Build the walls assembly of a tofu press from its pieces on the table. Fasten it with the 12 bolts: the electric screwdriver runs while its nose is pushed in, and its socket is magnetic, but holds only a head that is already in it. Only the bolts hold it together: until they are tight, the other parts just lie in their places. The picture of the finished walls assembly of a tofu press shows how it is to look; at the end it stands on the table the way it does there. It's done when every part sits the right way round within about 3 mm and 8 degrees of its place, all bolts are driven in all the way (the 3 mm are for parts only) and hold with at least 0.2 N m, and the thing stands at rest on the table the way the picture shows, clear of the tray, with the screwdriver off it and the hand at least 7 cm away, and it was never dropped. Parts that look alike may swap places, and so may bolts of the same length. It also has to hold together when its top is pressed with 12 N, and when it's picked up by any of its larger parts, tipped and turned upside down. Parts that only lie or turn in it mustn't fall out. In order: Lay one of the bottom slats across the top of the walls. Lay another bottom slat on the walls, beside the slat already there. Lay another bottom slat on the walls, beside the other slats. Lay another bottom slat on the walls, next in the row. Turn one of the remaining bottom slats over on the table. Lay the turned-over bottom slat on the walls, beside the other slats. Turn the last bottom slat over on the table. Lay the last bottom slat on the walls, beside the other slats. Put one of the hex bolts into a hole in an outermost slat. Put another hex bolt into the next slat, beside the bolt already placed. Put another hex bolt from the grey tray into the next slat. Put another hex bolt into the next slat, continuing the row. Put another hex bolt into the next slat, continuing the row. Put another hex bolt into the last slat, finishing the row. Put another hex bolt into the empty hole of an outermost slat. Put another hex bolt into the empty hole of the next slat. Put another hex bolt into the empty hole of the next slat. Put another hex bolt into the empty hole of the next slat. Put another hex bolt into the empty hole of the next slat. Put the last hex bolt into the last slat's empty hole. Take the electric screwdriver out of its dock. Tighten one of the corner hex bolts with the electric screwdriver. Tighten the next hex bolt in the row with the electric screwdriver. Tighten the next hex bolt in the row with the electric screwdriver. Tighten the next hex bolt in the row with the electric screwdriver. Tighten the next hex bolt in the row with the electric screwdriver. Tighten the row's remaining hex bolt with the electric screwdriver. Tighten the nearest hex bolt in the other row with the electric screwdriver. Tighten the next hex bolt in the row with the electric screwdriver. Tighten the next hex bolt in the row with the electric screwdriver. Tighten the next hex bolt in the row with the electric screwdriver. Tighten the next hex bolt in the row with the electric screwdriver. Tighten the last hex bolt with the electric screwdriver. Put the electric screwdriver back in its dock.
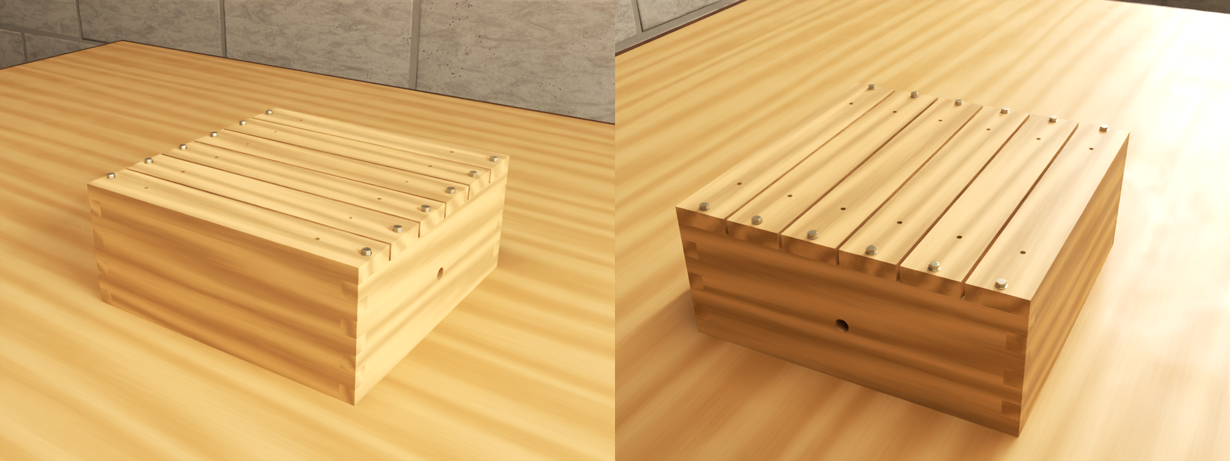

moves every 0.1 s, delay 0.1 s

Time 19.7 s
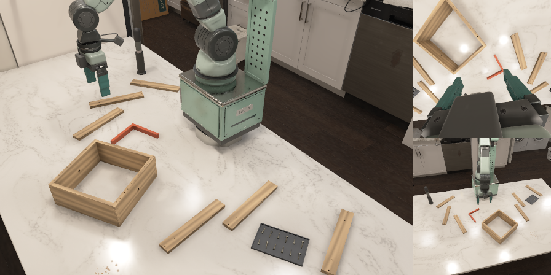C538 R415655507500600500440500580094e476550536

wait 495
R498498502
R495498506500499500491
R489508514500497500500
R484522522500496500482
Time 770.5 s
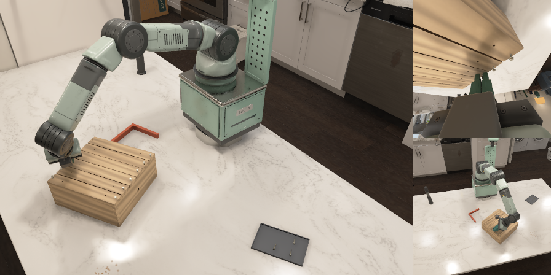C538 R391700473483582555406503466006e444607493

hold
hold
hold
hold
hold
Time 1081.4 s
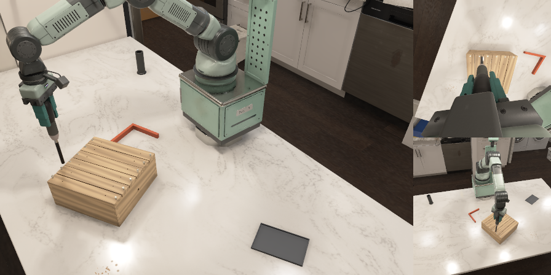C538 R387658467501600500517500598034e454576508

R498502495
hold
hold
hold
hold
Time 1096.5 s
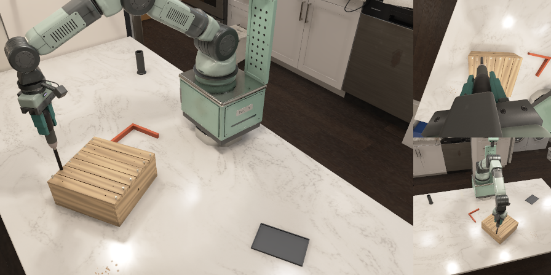C538 R386664465502600499517500598034e451580506

hold
hold
hold
R501497500
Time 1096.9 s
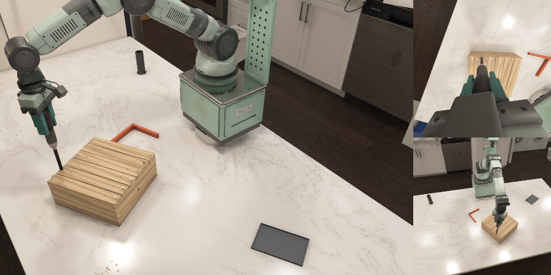C538 R386664465502600499517500598034e451580506

R501485499
R499483495
R497486490
R495494485
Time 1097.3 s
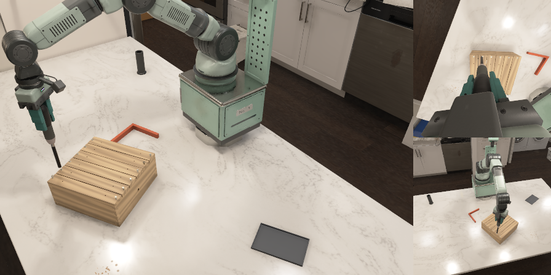C538 R386658463501600499518500598034e452579506

R493497480
R493500482
R495504487
R497504493
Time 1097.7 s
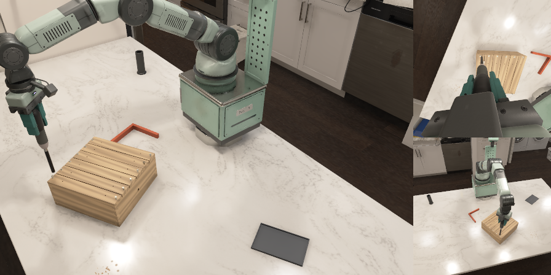C538 R383658457501600500518500598034e449587502

hold
hold
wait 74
R499500500
R499501501
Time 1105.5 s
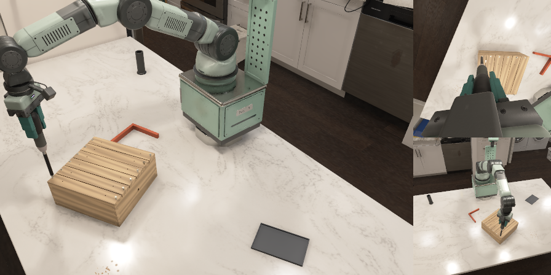C538 R383659456501600499517500598034e448588502

R499502502
R499503502
R500505501
R500506500
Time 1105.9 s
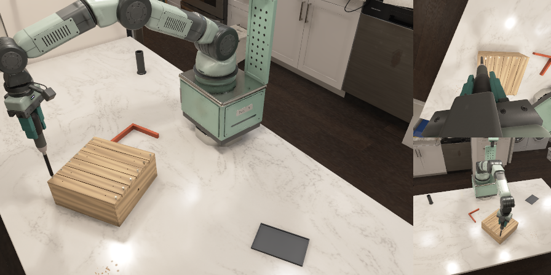C538 R382660456501600499517500598034e448588502

R500505500
R500506500
R500506500
hold
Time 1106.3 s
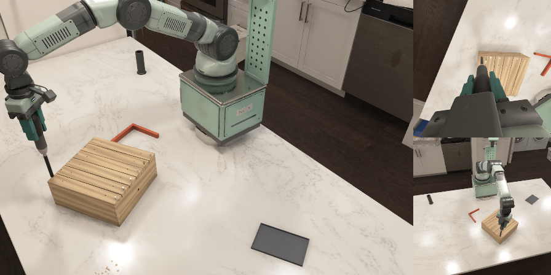C538 R382662456501600499517501598034e448588502

hold
R500506501
hold
R500506500
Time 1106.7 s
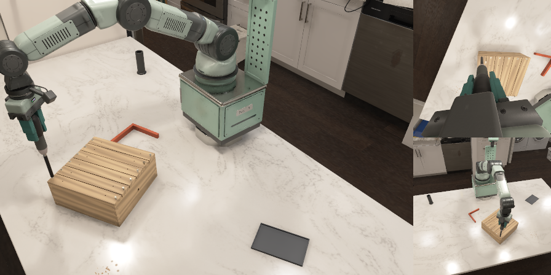C538 R382662456501600499517501598034e448588502

R500507500
hold
hold
R500506500
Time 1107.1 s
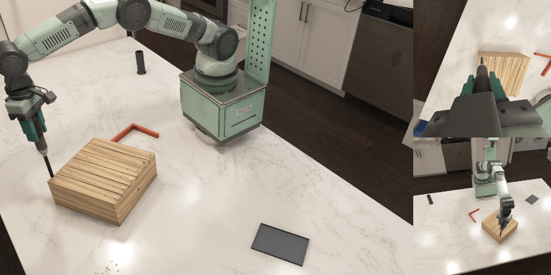C538 R382662456501600499517500598034e448589501

hold
R500506499
hold
R500506500
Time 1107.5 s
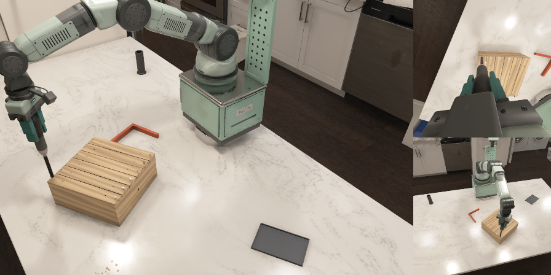C538 R382662456502600500517500598034e447589501

hold
hold
hold
hold
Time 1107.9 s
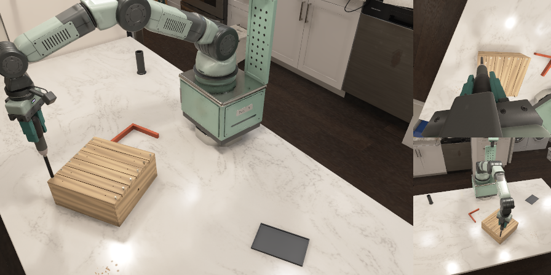C538 R382663456502600500517500598034e447589501

R500506500
hold
hold
R500506500
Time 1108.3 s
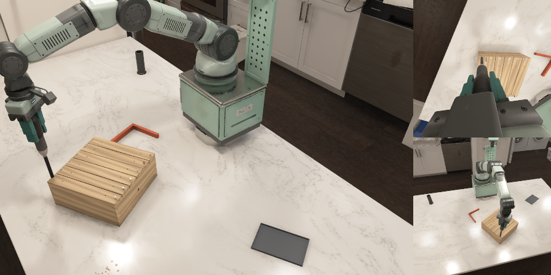C538 R382663456502600500517500598034e447589501

hold
hold
R500506500
hold
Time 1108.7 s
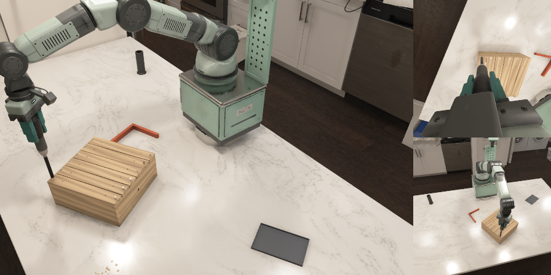C538 R382663456502600500517500598034e447589501

hold
R500506500
hold
hold
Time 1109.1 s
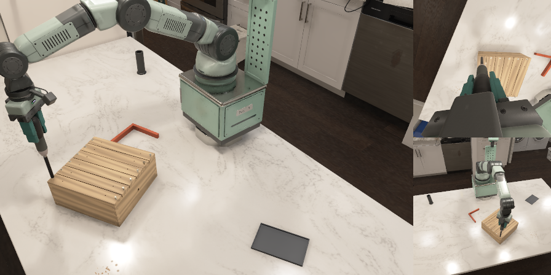C538 R382663456502600500517500598034e447589501

R500506500
hold
hold
R500506500
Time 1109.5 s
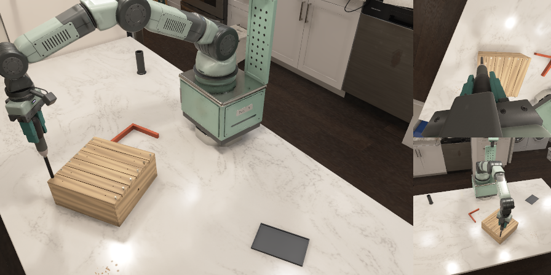C538 R382663456502600500517500598034e447589501

hold
hold
R500506500
hold
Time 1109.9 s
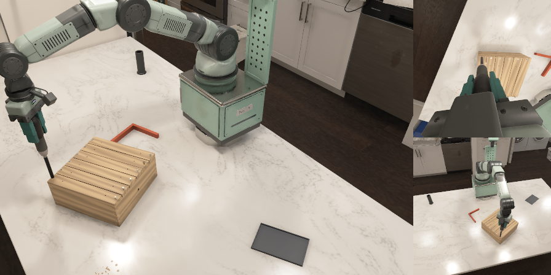C538 R382663456502600500517500598034e447589501

hold
R500506500
hold
hold
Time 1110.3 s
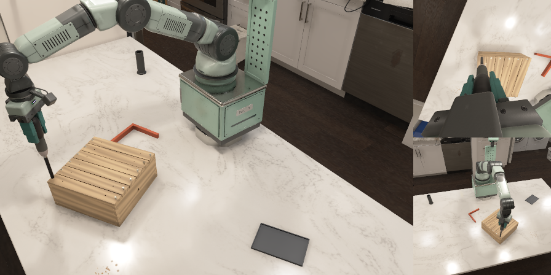C538 R382663456502600500517500598034e447589501

hold
R500506500
hold
hold
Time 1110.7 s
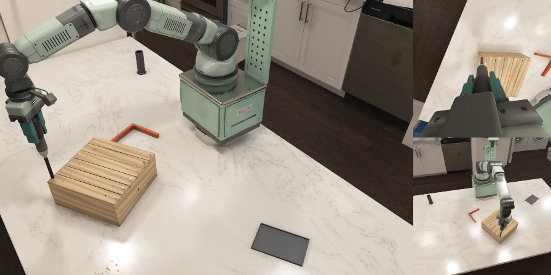C538 R382664456502600500517500598034e447589501

hold
R500506500
hold
hold
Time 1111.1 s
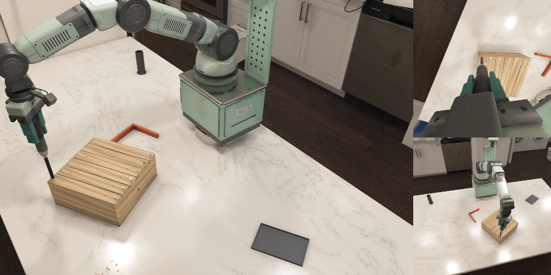C538 R382664456502600500517500598034e447589501

hold
hold
hold
R500506500
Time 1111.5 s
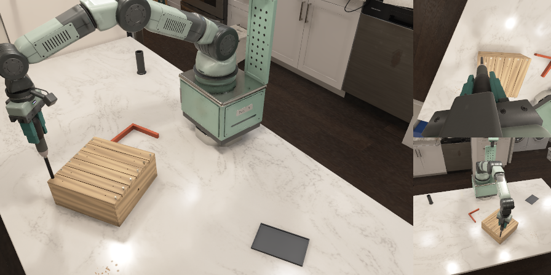C538 R382664456502600500517500599034e447589501

hold
hold
hold
hold
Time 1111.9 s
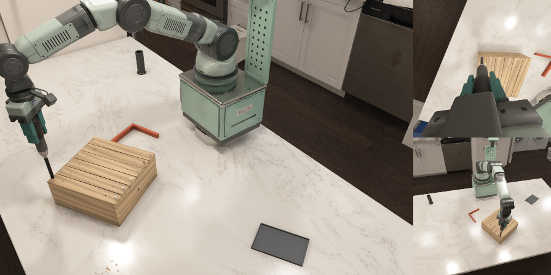C538 R382664456501600500517500598034e447589501

hold
hold
hold
hold
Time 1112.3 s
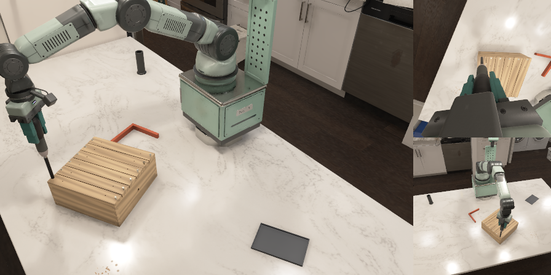C538 R382664456501600500517500598034e447589501

hold
hold
hold
hold
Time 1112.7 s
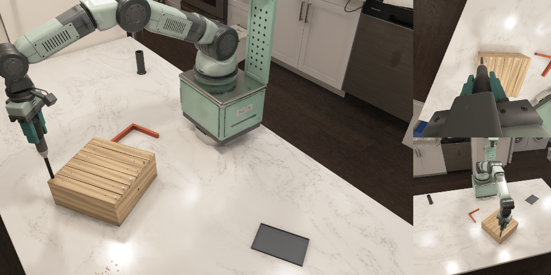C538 R382664456501600500517500598034e447589501

hold
hold
hold
hold
